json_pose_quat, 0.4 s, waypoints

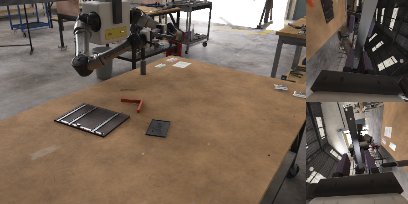R 484 -57 330, 0 100 0, 1 0 -100, 40. L 426 10 330, 0 -100 -1, -1 -1 100, 18. Base. Camera 1571 -1389 705, -57 70 -43, 77 64 2
{"right": {"position": [0.484, -0.057, 0.330], "rotation": [0.708, -0.706, -0.003, -0.003], "gripper": 0.040}, "left": {"position": [0.426, 0.010, 0.330], "rotation": [0.705, 0.709, -0.002, 0.002], "gripper": 0.018}, "base": [0.000, 0.000, 0.000]}

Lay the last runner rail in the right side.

{"right": {"position": [0.485, -0.013, 0.330]}, "left": {"gripper": 0.010}}
